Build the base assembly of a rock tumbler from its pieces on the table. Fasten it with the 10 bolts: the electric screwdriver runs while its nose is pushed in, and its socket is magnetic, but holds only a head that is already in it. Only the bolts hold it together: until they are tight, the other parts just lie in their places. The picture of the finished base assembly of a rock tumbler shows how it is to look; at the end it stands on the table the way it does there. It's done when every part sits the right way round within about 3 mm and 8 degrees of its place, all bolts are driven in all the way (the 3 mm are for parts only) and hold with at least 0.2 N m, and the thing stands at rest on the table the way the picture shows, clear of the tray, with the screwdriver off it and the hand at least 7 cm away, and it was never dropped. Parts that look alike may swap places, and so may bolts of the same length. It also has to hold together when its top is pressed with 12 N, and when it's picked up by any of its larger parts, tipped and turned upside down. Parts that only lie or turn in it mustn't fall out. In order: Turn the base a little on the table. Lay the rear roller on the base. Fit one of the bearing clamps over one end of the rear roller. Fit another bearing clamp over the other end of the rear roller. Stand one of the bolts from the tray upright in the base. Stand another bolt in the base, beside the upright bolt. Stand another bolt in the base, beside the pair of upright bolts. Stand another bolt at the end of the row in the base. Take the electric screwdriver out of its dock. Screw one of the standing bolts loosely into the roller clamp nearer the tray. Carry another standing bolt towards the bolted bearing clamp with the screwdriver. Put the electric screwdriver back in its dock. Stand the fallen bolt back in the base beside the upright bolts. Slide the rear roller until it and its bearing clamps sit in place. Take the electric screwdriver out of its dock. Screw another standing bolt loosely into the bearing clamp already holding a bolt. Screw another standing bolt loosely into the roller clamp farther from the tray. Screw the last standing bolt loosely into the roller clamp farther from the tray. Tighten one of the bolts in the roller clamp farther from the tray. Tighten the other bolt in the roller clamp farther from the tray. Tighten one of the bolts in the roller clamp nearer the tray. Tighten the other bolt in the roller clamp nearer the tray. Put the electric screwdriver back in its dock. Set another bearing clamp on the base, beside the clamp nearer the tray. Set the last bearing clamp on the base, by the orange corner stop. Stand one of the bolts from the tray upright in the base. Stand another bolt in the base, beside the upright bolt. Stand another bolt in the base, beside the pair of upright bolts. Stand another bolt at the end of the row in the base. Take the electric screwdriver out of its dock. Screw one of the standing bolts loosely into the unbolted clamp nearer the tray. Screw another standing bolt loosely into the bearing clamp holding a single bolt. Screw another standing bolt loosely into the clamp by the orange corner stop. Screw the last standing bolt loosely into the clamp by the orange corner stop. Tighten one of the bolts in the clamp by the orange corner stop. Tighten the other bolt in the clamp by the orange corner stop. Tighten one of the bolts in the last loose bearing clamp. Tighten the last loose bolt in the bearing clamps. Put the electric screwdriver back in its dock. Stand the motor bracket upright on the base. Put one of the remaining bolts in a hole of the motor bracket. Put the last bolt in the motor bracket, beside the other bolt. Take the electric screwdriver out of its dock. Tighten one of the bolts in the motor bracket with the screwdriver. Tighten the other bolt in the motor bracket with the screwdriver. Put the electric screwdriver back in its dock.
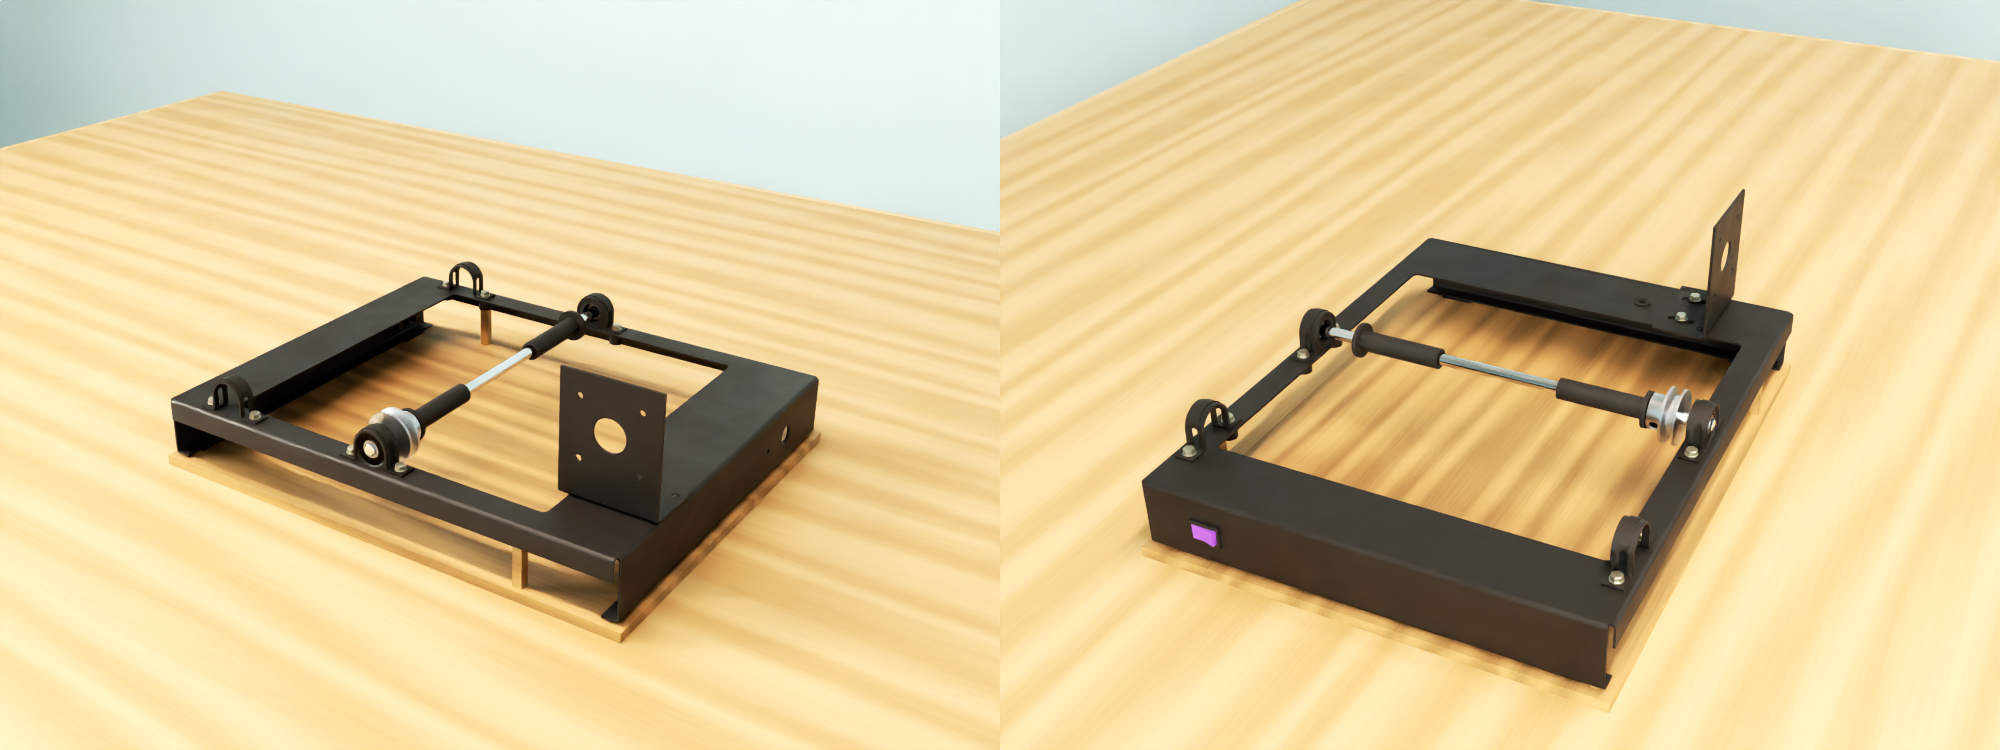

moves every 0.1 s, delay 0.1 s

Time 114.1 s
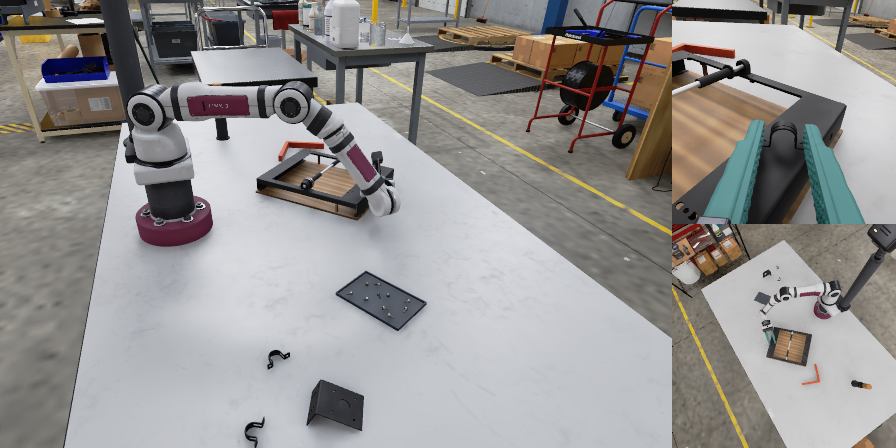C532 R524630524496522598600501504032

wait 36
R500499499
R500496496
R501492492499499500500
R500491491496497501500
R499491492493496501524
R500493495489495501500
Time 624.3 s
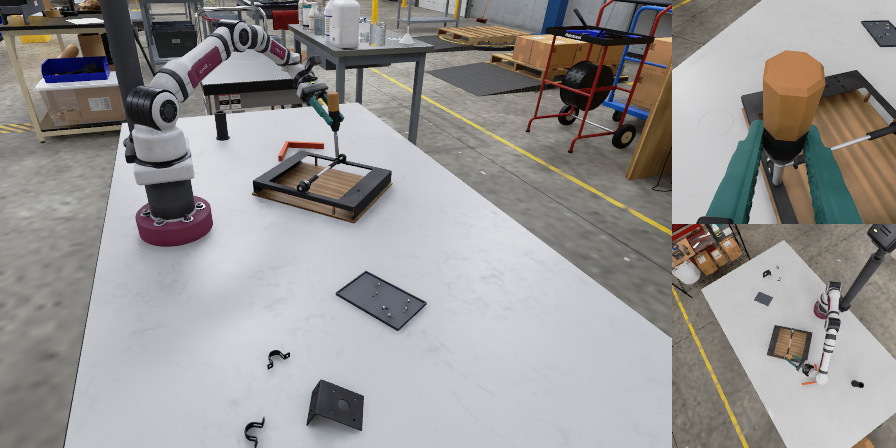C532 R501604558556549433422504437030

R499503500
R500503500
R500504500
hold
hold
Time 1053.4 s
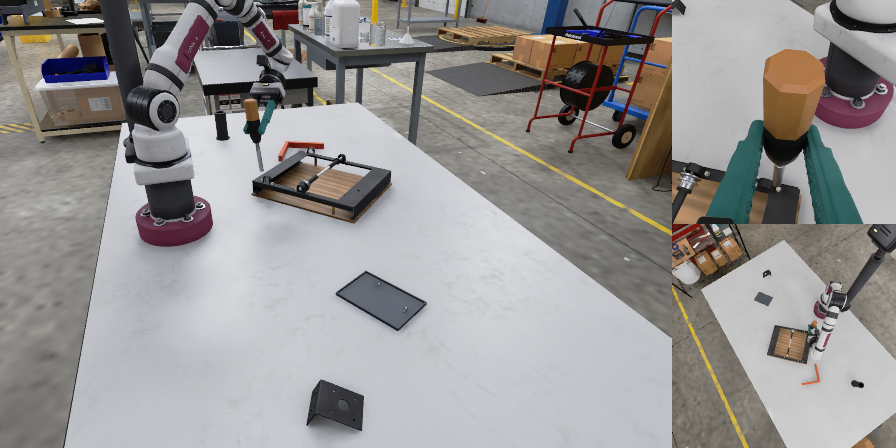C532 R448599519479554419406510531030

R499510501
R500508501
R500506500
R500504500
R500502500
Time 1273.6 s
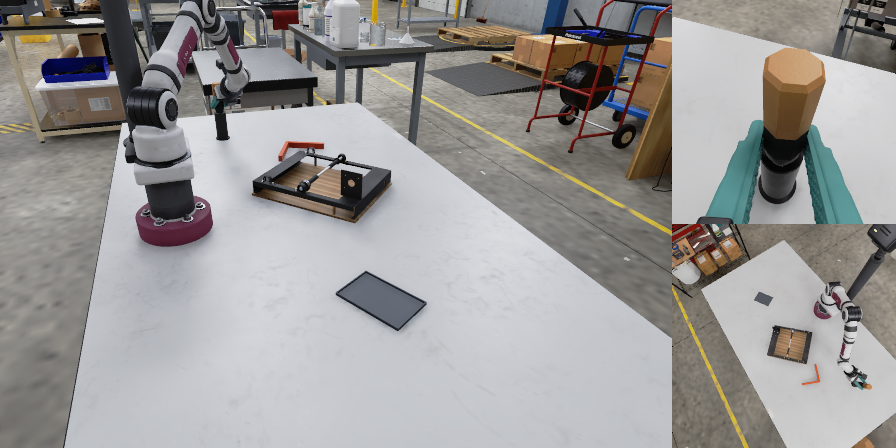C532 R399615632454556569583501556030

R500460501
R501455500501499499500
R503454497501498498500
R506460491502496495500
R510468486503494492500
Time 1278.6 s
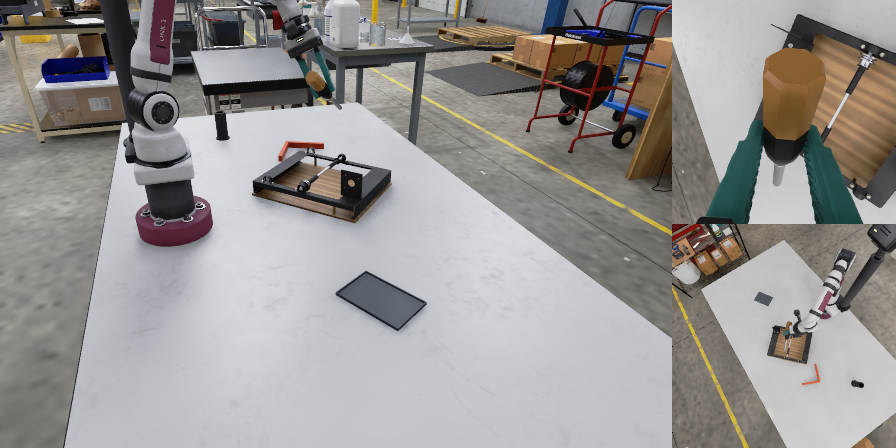C532 R494577527542588478411544508030

R518509479483491501500
R519510480482491502500
R519510480482491502500
R519509479483491503500
R518509478483492504500
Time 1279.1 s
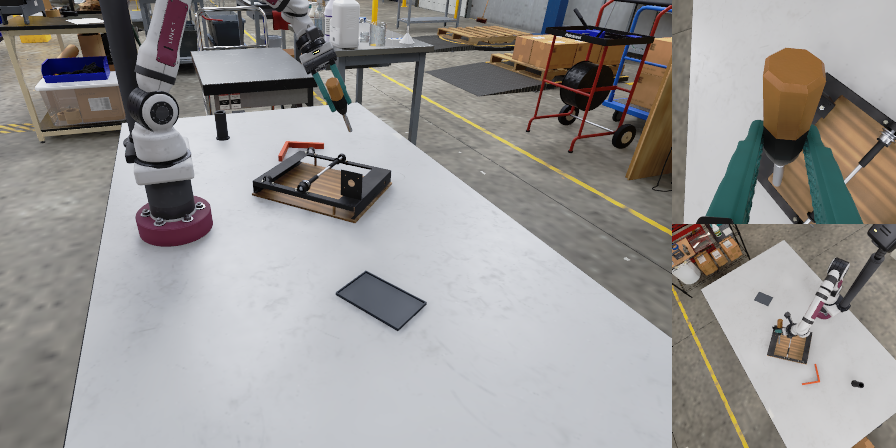C532 R504582516545579459411541480030

R517510478483492504500
R516511478483492505500
R516512479483492506500
R516513480483492506500
R517514480483492506500
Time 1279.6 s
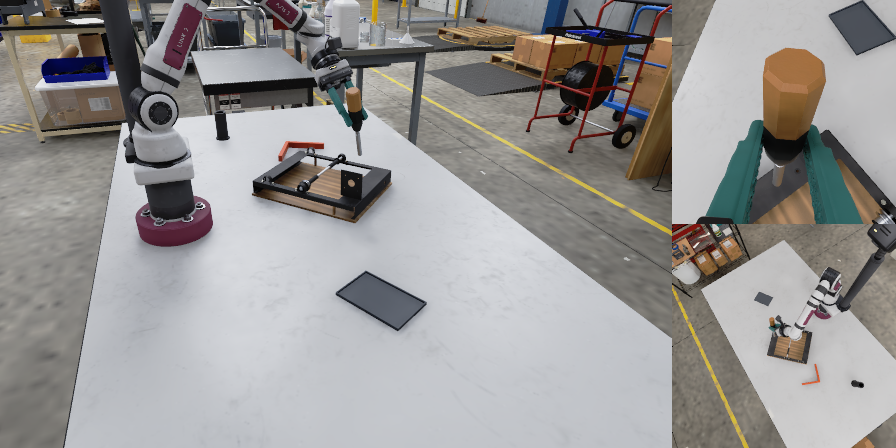C532 R514587505546568443413524458030

R518514481484493506500
R516513483486494506500
R512511487489495505500
R506507492493497503500
R502503497
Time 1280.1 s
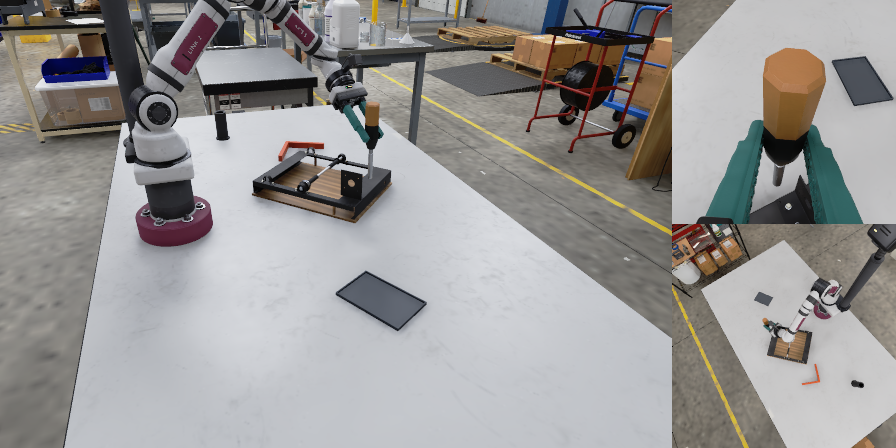C532 R522594496547557432417502444030

hold
hold
hold
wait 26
R498502501
R495507503
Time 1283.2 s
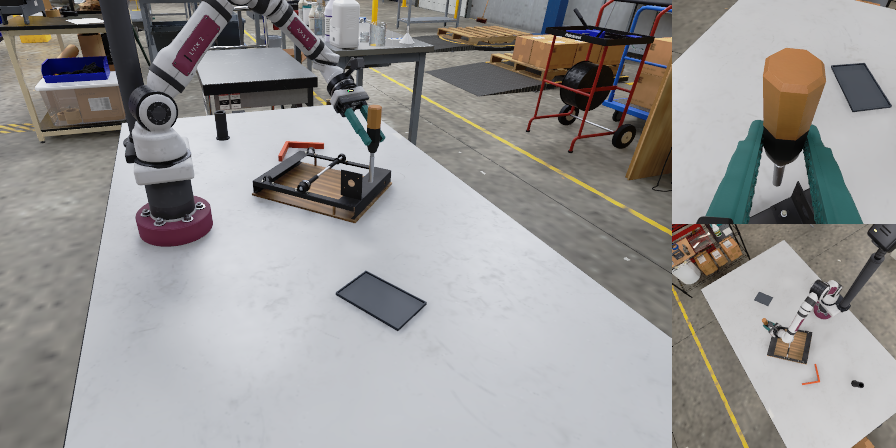C532 R523595495547556431417500444030

R492511505
R491511505
R492510505
R493509504
R494508504
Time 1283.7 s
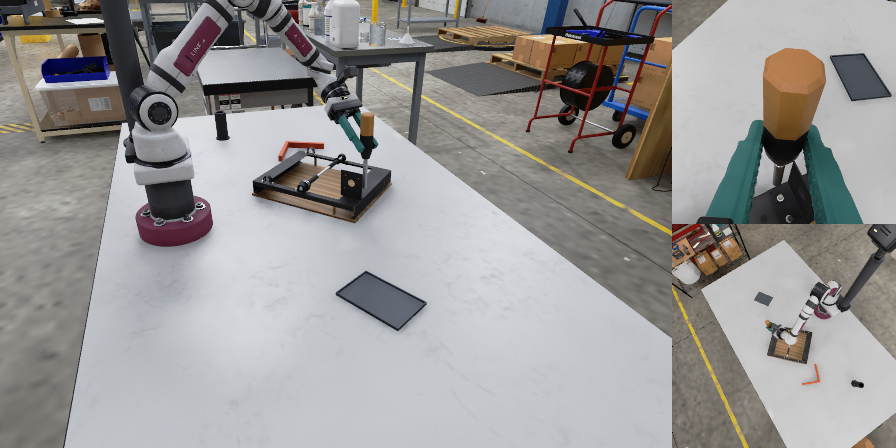C532 R519600497547555431417500444030

R495507503
R496505503
R496504502
hold
hold
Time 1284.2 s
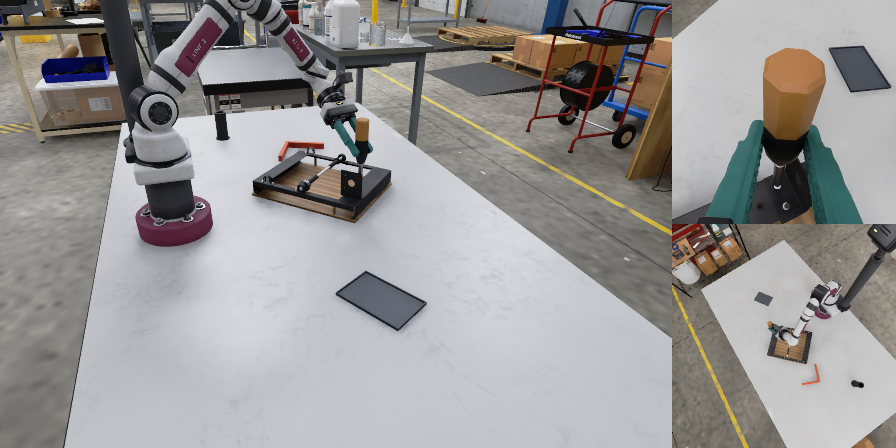C532 R516604499547555431417500444030

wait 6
R500500501
hold
hold
R500500501
hold
hold
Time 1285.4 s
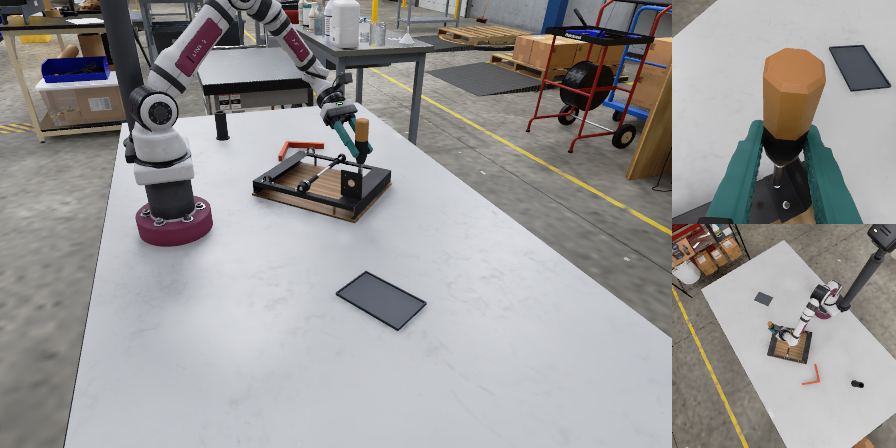C532 R516604499547556431417500444030

hold
hold
hold
hold
hold
hold
hold
R499500499
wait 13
R500500500
hold
R500500500
R500500500
hold
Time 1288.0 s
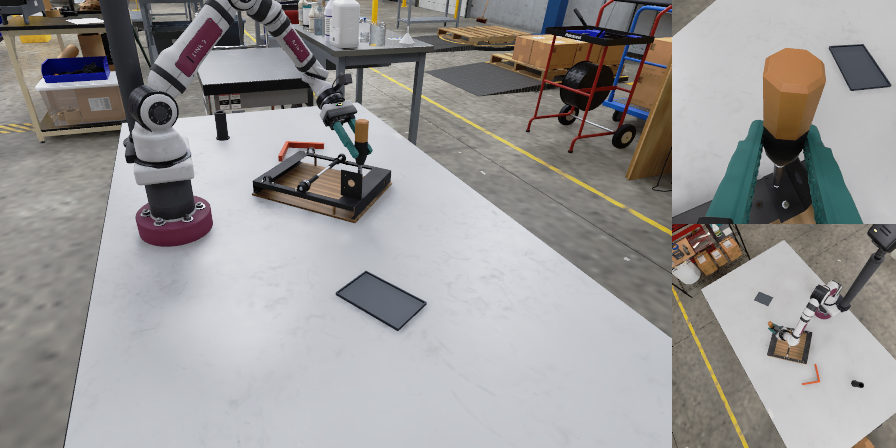C532 R516604499547556431417500444030

R500500500
hold
hold
R500500501
hold
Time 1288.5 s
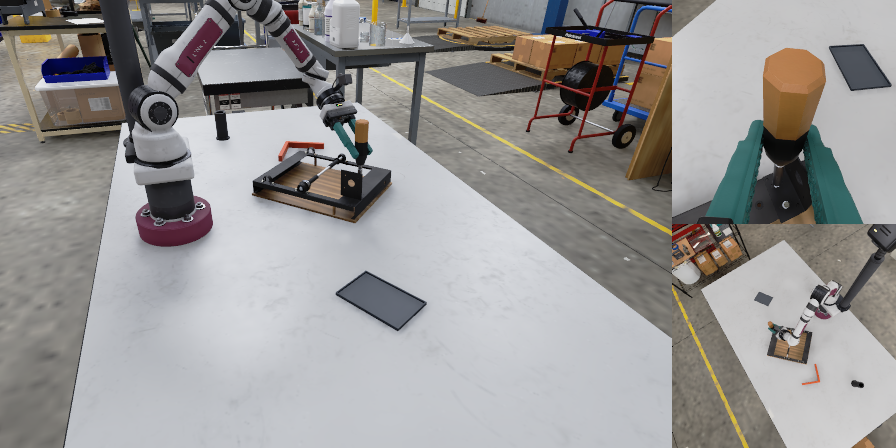C532 R516604499547555431417500444030

hold
R499500501
hold
hold
R499500500
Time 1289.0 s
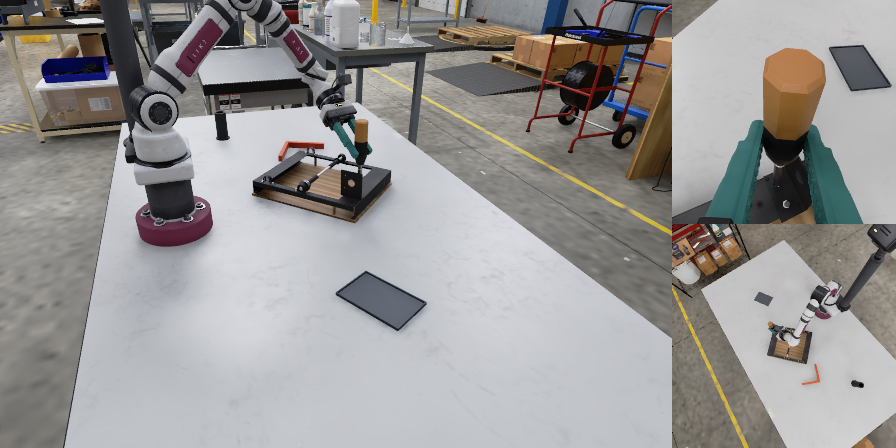C532 R516604499547555431417500444030

R499500499
hold
hold
hold
R500500500
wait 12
R500499500
R500498500
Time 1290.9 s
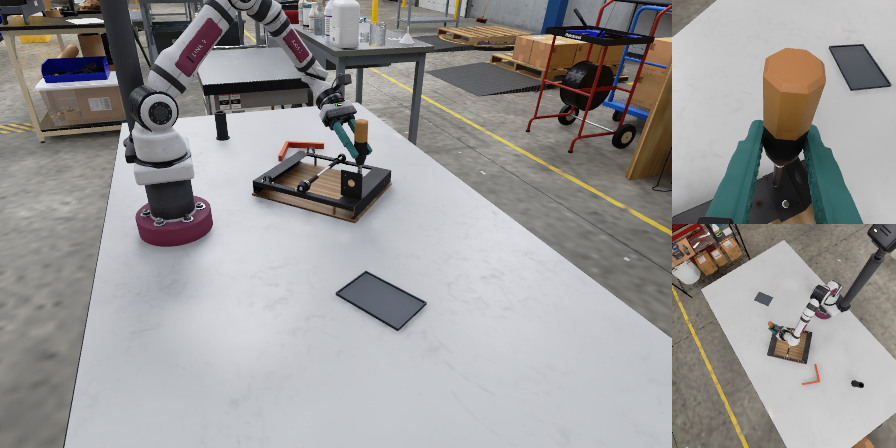C532 R516604499547555431417500444030

R500496500
R500494500
R500492500
R500489500
R500486500
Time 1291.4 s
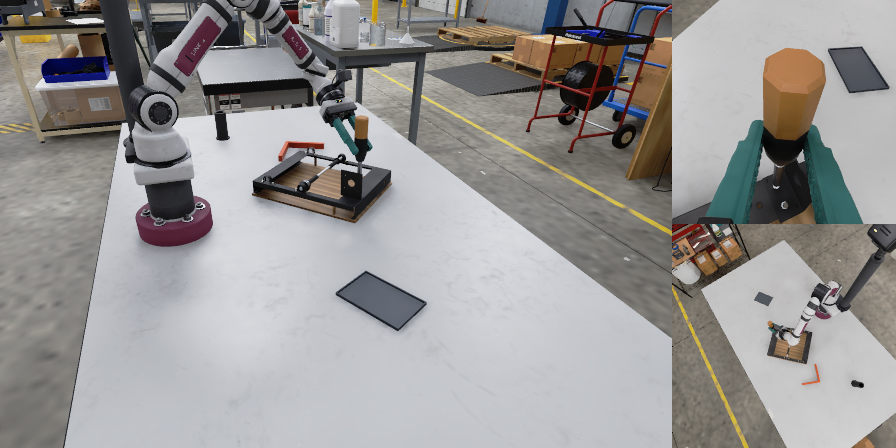C532 R516602499547556431417500444030

R500482500
R500481500
R500488500
R500496500
hold
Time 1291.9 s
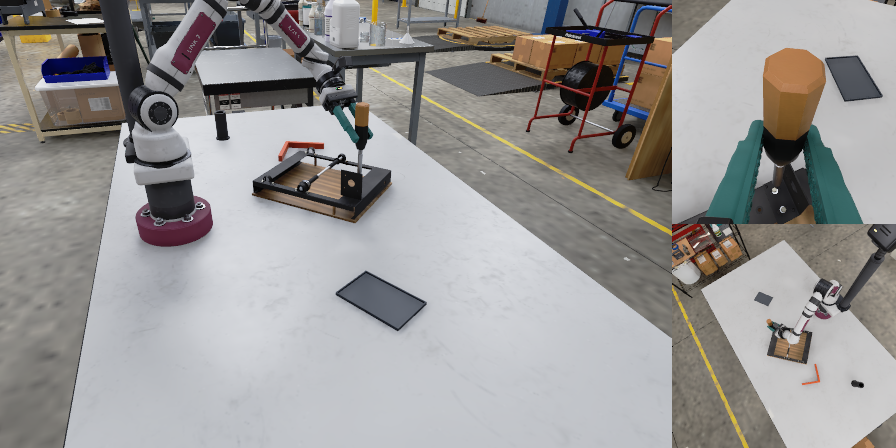C532 R516594499547556431417500444030

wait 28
R500500500
R500506500
R500512501
R500514501
R500513501
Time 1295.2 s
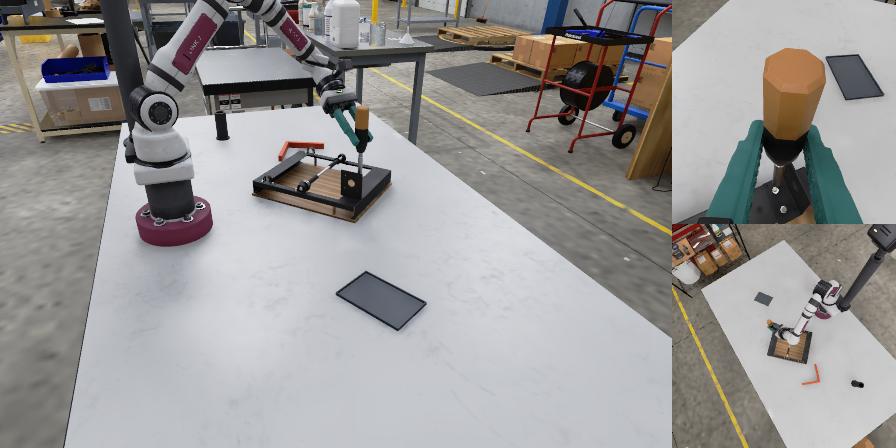C532 R516597499547555431417500444030

R500511500
R500508500
R500506500
R500505500
R500503500
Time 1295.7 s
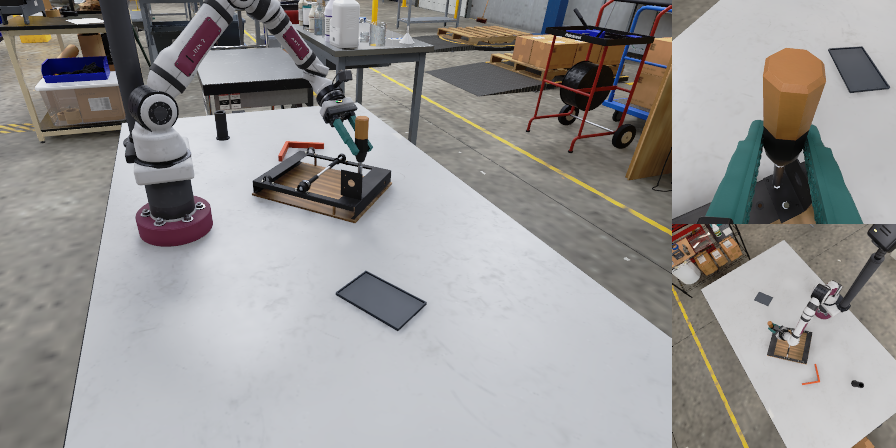C532 R516603499547555431417500444030

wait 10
R500500501
hold
R500500500
hold
R500501500
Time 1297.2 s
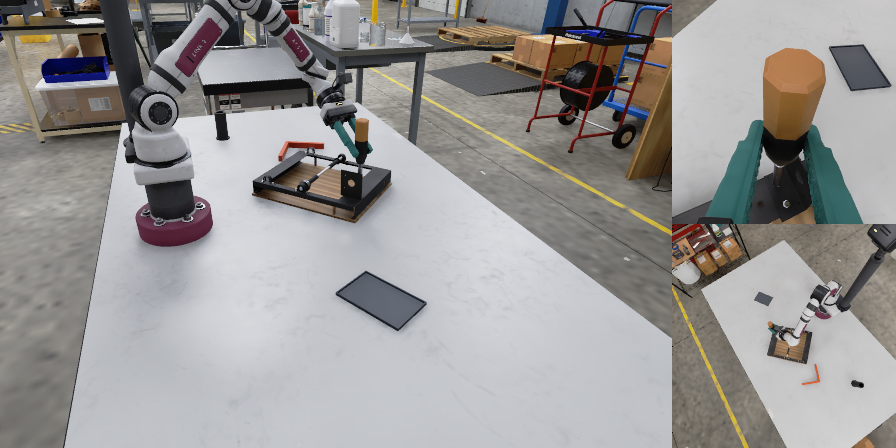C532 R516604499547556431417500444030

hold
hold
R500500500
hold
R500500501
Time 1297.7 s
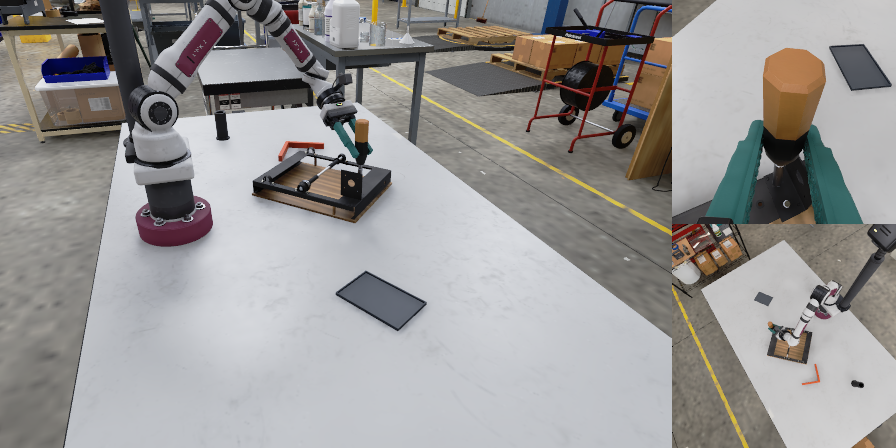C532 R516604499547555431417500444030

R499500501
hold
R499501500
R499500499
hold
